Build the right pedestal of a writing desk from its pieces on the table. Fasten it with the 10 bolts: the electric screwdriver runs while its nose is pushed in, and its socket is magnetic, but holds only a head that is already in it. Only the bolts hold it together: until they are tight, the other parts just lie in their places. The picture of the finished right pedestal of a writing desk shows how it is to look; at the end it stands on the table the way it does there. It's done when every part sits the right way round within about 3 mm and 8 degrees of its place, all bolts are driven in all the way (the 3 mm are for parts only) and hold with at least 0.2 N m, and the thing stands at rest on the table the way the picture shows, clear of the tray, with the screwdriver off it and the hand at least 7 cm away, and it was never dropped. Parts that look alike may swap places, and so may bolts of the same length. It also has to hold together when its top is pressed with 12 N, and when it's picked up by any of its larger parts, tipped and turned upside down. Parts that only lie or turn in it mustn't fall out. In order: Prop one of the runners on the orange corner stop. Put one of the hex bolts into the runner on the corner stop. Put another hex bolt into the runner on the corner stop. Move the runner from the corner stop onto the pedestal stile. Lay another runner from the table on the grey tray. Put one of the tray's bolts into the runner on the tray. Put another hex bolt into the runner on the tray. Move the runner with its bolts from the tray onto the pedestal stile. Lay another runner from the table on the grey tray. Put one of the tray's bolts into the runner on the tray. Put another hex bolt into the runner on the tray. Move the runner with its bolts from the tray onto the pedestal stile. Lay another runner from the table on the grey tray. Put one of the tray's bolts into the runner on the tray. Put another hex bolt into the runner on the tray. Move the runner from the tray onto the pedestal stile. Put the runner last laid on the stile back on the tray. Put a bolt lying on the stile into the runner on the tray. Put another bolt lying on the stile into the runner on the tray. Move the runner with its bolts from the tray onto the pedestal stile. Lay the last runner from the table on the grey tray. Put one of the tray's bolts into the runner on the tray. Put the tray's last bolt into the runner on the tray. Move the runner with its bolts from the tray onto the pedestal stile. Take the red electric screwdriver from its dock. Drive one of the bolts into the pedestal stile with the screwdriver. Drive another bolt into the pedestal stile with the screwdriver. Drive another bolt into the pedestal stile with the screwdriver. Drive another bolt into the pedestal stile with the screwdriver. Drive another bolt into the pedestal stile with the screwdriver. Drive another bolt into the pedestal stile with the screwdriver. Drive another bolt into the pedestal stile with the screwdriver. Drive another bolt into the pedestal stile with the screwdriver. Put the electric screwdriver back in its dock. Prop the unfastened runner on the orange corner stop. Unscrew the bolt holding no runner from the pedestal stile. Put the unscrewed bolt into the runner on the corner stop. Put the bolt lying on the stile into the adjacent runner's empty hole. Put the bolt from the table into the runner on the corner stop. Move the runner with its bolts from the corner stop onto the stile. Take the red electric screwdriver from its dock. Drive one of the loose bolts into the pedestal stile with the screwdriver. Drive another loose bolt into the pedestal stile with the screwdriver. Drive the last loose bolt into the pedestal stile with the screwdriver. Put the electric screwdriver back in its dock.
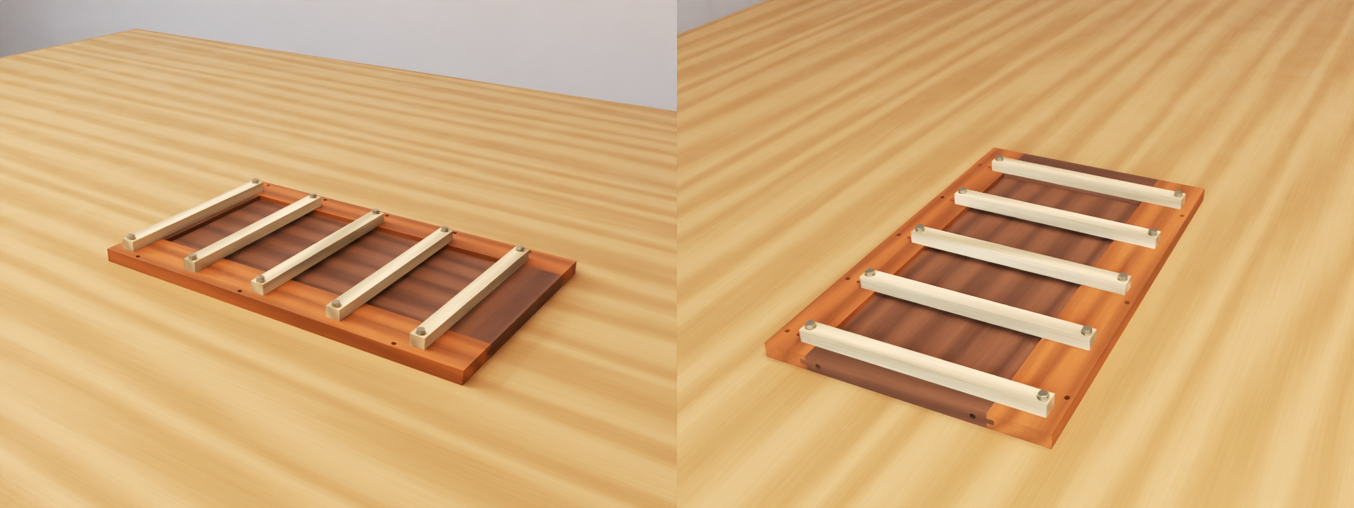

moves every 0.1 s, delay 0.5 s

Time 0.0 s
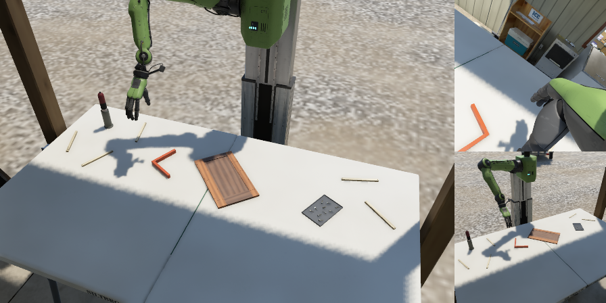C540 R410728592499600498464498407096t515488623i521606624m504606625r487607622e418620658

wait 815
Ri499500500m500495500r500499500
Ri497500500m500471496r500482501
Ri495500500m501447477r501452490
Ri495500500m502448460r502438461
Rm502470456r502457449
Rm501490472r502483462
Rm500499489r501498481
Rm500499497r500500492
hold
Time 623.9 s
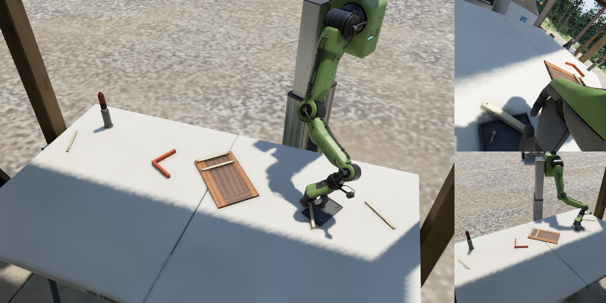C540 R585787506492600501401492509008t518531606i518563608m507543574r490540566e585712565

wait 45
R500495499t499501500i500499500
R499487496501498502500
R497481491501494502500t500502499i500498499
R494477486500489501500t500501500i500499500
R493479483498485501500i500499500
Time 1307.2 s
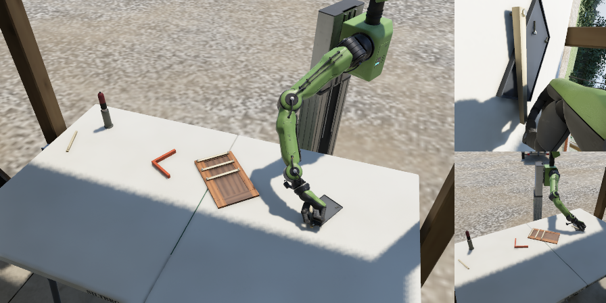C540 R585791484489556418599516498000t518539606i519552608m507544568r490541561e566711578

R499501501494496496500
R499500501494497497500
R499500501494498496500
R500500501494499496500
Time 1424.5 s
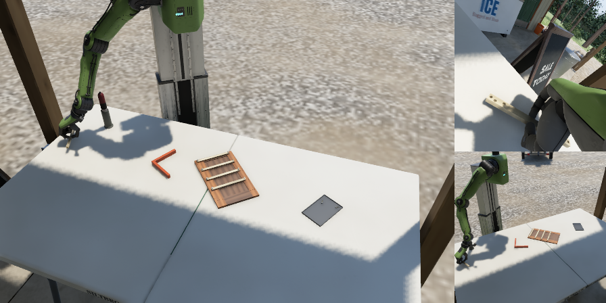C540 R307791625496600499400496499001t518535606i519557608m506544564r490542557e355682663

hold
hold
hold
hold
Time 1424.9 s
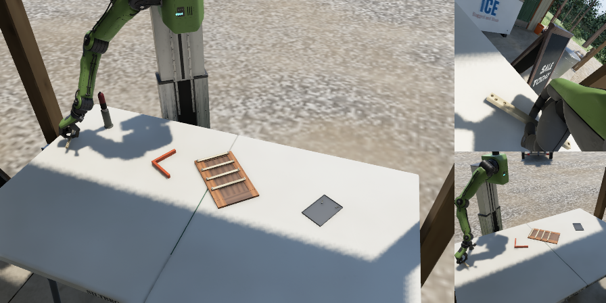C540 R307791625496600499400496499001t518535606i518557608m507544564r490542557e355682663

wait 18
R500499500
R500494498500498500500
R500487496501495501500
R501479490501494502500
R503473483501494503500
R505472474500498505500
R507475466498504507500
R508482463496510507500
R508488465494513505500
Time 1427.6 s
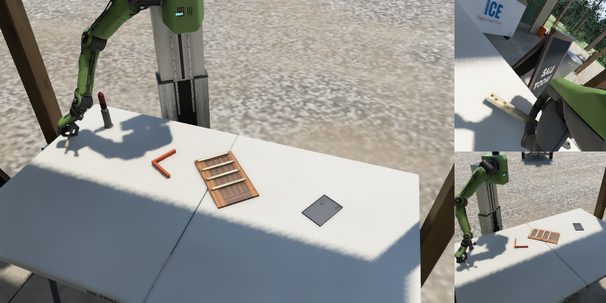C540 R307785623495600500400495493001t518535606i518557608m507544564r490542557e351677664

R507494468492514504500
R505498469492515502500
R505500470492515501500
R507500469491514500500
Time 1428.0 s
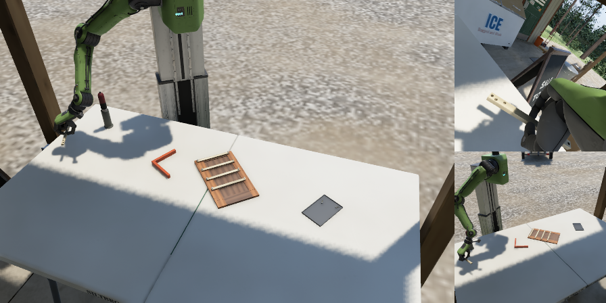C540 R309775609485599497401485498001t518535606i518557608m507544564r490542557e348674660

R507500468491514500500
R507500467491514499500
R507499468490512499500
R506499471491510499500
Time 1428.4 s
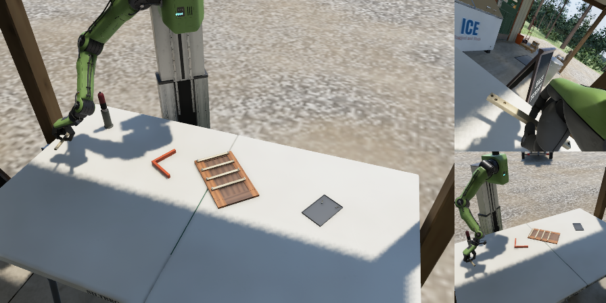C540 R312773596480597490404483521001t518535606i518557608m506544564r490542557e353682651

R504499478493508499500
R503499484494505499500
R502499492
R501499498499501500500
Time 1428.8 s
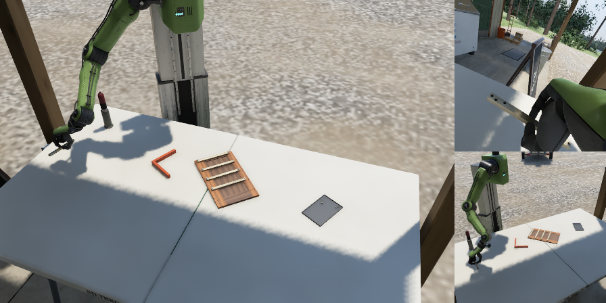C540 R315773581478596480410489543001t518535606i518557608m507544564r490542557e359688640

hold
hold
R500500500
B499500500
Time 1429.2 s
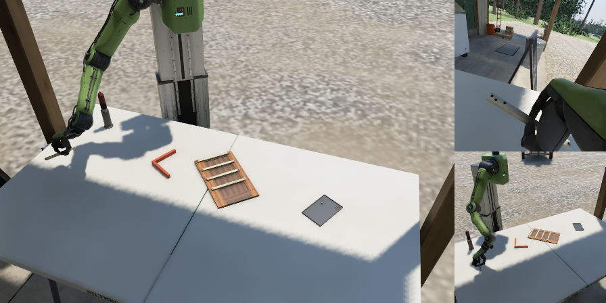C540 R316773574478594474414494550001t518535606i518557608m507544564r490542557e362689635

R500500500 B490500500
B475500500
B460500500
B450500500
B446500500
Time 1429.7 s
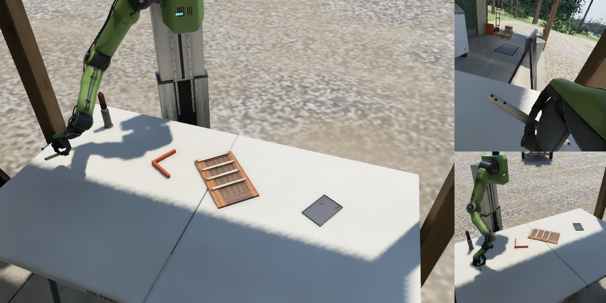C540 R316773574478594474414494551001t518535606i518557608m507544564r490542557e362689635

B448500500
B456500500
B469500500
B486500501
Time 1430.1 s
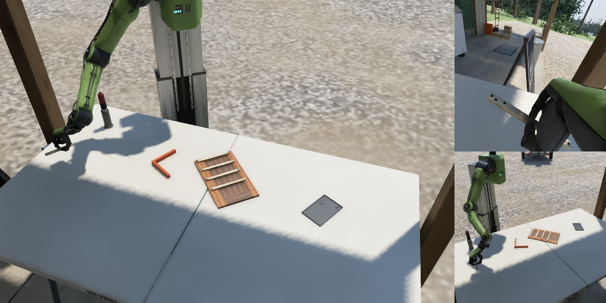C540 R313773585478594474414494551001t518535606i518557608m507544564r490542557e359689644

R502500496 B497500504
R505500492501499500500 B501500512
R509499488501498499500 B501500522
R512497486500497498500 B500500532
